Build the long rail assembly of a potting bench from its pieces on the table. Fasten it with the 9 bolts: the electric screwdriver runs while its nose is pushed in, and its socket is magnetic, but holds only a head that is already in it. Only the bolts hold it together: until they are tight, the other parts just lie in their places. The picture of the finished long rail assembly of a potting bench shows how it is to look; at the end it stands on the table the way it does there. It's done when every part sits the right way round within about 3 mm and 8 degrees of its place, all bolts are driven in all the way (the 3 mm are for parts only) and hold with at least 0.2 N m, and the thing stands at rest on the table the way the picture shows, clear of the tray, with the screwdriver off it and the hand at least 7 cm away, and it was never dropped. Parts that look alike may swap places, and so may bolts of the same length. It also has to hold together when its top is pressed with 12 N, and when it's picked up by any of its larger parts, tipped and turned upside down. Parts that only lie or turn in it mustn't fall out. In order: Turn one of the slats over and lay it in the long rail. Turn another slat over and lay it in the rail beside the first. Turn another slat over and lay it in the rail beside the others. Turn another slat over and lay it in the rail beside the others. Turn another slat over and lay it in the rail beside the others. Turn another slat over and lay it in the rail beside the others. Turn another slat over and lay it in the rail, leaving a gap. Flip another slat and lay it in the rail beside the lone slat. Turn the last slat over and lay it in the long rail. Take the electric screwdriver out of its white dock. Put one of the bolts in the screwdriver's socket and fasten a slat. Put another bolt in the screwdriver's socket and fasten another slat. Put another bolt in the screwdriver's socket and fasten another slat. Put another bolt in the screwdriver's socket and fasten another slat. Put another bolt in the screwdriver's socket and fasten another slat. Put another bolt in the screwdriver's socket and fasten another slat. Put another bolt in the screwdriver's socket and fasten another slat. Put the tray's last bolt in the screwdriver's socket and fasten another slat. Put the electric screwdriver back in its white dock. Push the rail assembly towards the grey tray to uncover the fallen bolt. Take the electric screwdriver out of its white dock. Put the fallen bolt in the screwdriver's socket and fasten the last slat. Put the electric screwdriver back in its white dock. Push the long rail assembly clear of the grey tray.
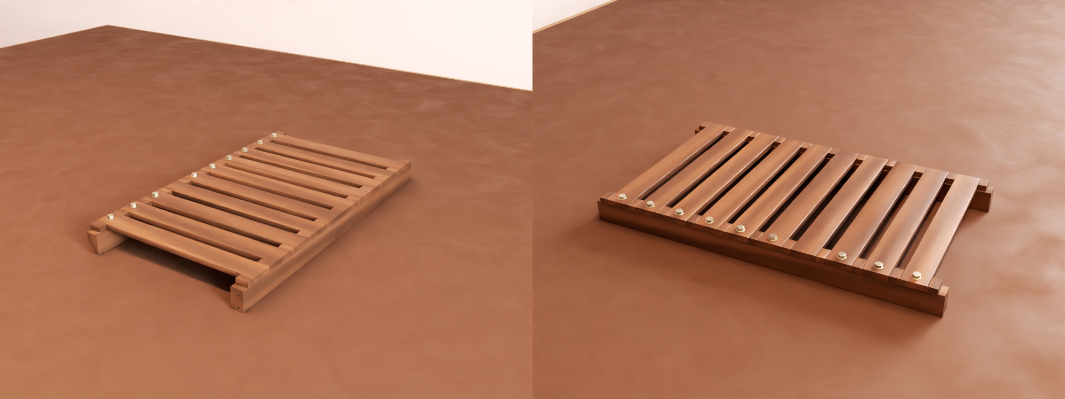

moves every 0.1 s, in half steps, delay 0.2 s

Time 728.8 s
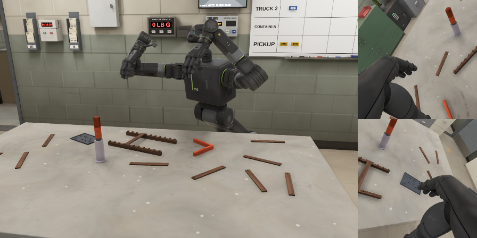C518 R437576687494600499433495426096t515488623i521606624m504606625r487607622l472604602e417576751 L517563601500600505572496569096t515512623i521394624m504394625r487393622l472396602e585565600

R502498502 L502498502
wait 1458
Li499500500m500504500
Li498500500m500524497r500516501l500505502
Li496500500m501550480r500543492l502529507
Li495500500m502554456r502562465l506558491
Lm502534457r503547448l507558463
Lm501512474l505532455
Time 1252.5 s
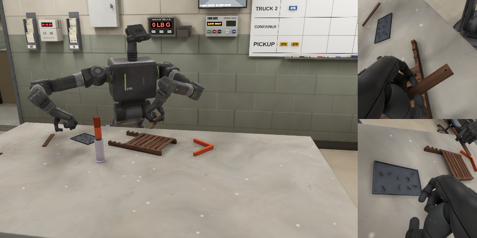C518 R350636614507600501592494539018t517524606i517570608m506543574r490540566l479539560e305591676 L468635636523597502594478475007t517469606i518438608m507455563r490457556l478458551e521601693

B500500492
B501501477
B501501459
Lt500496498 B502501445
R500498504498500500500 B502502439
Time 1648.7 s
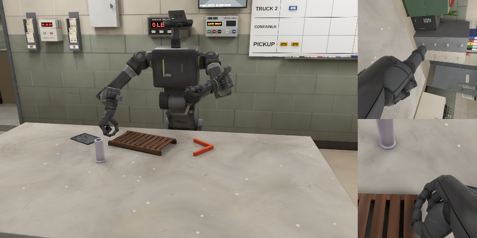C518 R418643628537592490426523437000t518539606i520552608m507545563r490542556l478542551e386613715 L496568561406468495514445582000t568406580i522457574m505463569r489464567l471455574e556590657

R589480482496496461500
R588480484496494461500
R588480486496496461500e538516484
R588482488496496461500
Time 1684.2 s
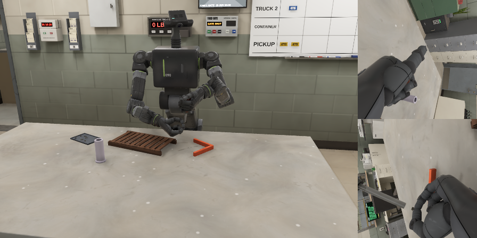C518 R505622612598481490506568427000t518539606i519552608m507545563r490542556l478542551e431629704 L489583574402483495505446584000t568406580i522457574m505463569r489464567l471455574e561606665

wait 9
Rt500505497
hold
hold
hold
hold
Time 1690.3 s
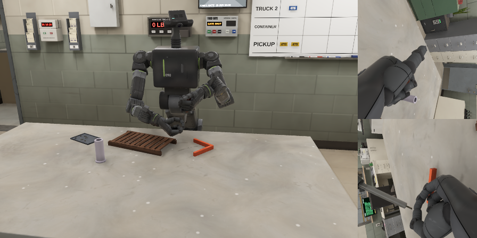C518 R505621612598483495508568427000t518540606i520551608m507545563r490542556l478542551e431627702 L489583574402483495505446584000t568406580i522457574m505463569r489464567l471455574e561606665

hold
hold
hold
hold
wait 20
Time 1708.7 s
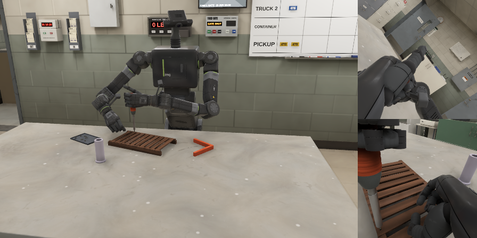C518 R423645639556582489519474405006t518532606i518563608m506544574r490540566l479539560e380618735 L422600659421489560558515580000t568406580i522457574m505463568r489464567l471455574e543629685

L504500500
hold
L506498503
hold
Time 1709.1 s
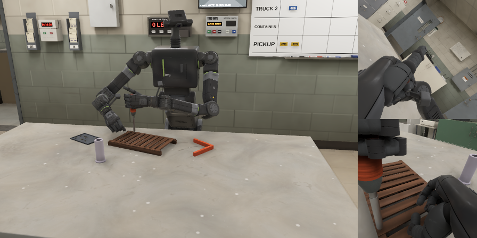C518 R423645639556582489519474405006t518532606i518563608m506544574r490540566l479539560e380618735 L422601659420489560558515580000t568406580i522457574m505463568r489465567l471455574e543630686

L502500504
L500500504
L500500504498500498500
L498498502
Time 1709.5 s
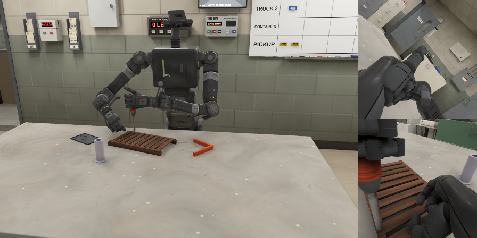C518 R423645639556582489519474405006t518532606i518563608m506544574r490540566l479539560e380618735 L423601659421489560558515580000t568406580i522457574m505463568r489465567l471455574e543630686

L500498500
L500498498
L502498496
L504498498
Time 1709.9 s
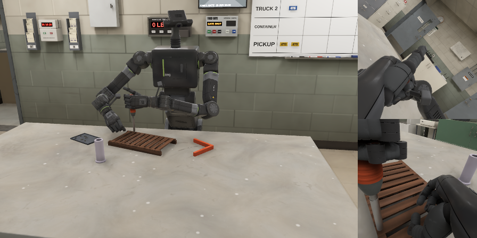C518 R423645639556582489519474405006t518532606i518563608m506544574r490540566l479539560e380618735 L422602659420490560558515580000t568406580i522457574m505463568r489465567l471455574e542630686

hold
L504500502
L504498502
hold
L504498502
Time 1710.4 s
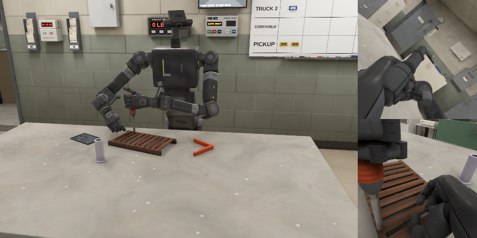C518 R423645639556582489519474405006t518532606i518563608m506544574r490540566l479539560e380618735 L422602659420490560558515580000t568406580i522457574m505463568r489465567l471455574e542630686

Ll500501499
hold
hold
Le465524540
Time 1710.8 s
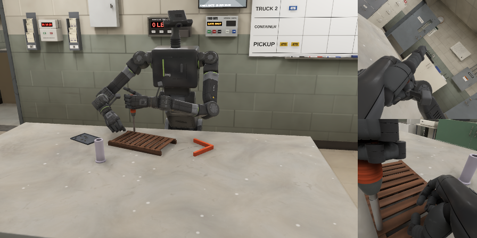C518 R423645639556582489519474405006t518532606i518563608m506544574r490540566l479539560e380618735 L422602659420490560558515580000t568406580i522457574m505463568r489465567l471455574e543630686

Lm501498495
Ll500500498
hold
hold
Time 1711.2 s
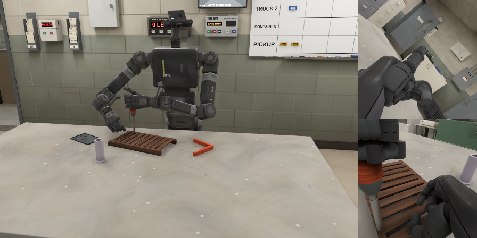C518 R423645639556582489519474405006t518532606i518563608m506544574r490540566l479539560e380618735 L422602659421490560558515580000t568406580i522457574m505463568r489465566l471455574e538633692

hold
L502500500i500500497m500499498r500499499
L502502500
L502504500i501499495m500498495r500499496l500501498
L504506500m500498494
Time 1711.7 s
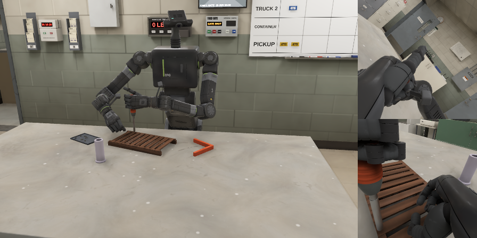C518 R423645639556582489519474405006t518532606i518563608m506544574r490540566l479539560e380618735 L422602659421490560558515580000t568406580i522457574m505463568r489465567l471455573e538633692

R502498500
hold
L502504500i500499495
hold
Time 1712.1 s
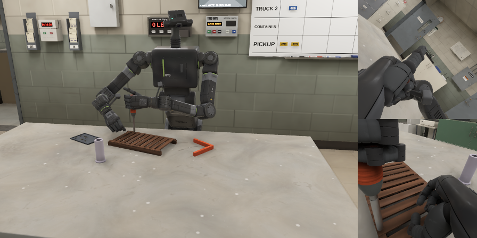C518 R423645639556582489519474405006t518532606i518563608m506544574r490540566l479539560e380618735 L422602659421490560558516580000t568406580i522457574m505463568r489465566l471456573e538633692

Lr500499496
L504506500
hold
L504504498
hold
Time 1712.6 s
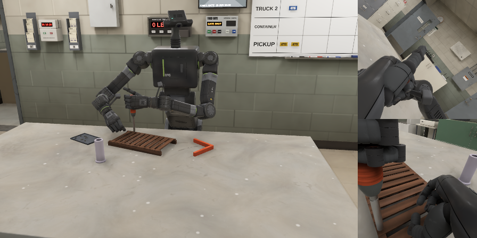C518 R423645639556582489519474405006t518532606i518563608m506544574r490540566l479539560e380618735 L422603659420490560558516580000t568406580i522458573m505463568r489465566l471456573e538633692

hold
L504506500
hold
hold
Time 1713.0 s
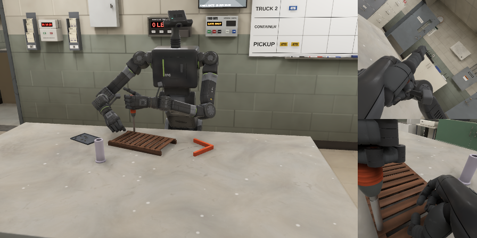C518 R423645639556582489519474405006t518532606i518563608m506544574r490540566l479539560e380618735 L422603659421490560558516580000t568406580i522458573m505463568r489465566l471456573e538633692

L502504498
hold
hold
hold
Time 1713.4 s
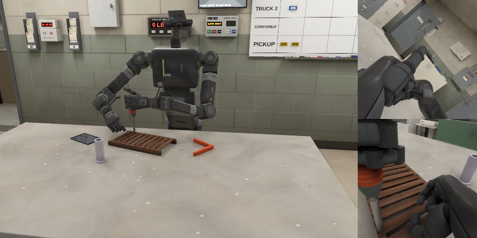C518 R423645639556582489519474405006t518532606i518563608m506544574r490540566l479539560e380618735 L422603659421490560558516580000t568406580i522458573m505463568r489465566l471456573e538633692

hold
L504506500
hold
hold
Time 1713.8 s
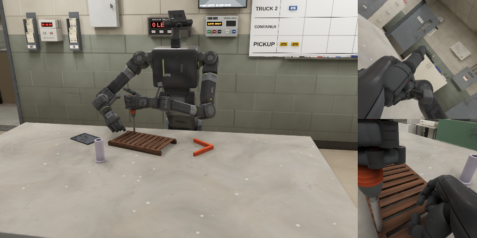C518 R423645639556582489519474405006t518532606i518563608m506544574r490540566l479539560e380618735 L422603659420490560558516580000t568406580i522458573m505463568r489465566l471456573e538633692

hold
hold
hold
hold
